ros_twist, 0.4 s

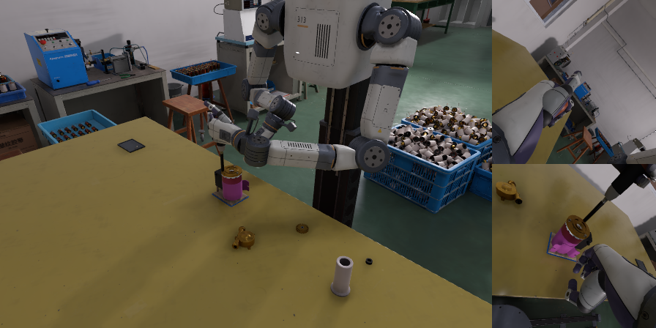R 271 -107 81, 0 0 -100, 94 -35 0, 5, tips 18 33 106, 18 61 108, 6 44 74, -10 40 66, -21 39 59. L 376 -164 295, -65 -75 8, -76 65 -9, 0, tips 66 -95 80, 22 -47 81, 5 -44 80, -12 -37 74, -29 -43 74. Base. Camera 1029 655 712, -59 -63 -50, -73 69 -2

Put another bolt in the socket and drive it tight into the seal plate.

right_twist: {linear: {x: 0.000, y: 0.000, z: 0.000}, angular: {x: 0.00, y: 0.00, z: 0.00}}
right_gripper: {position: 0.005}
right_thumb: {thumb_x: 0.000, thumb_y: 0.000, thumb_z: 0.000}
right_index: {index_x: 0.000, index_y: 0.000, index_z: 0.000}
right_middle: {middle_x: 0.000, middle_y: 0.000, middle_z: 0.000}
right_ring: {ring_x: 0.000, ring_y: 0.000, ring_z: 0.000}
right_little: {little_x: 0.000, little_y: 0.000, little_z: 0.000}
left_twist: {linear: {x: -0.002, y: -0.001, z: -0.003}, angular: {x: 0.00, y: 0.00, z: 0.00}}
left_gripper: {position: 0.000}
left_thumb: {thumb_x: 0.000, thumb_y: 0.000, thumb_z: 0.000}
left_index: {index_x: 0.000, index_y: 0.000, index_z: 0.000}
left_middle: {middle_x: 0.000, middle_y: 0.000, middle_z: 0.000}
left_ring: {ring_x: 0.000, ring_y: 0.000, ring_z: 0.000}
left_little: {little_x: 0.000, little_y: 0.000, little_z: 0.000}
cmd_vel: {linear: {x: 0.000, y: 0.000}, angular: {z: 0.000}}
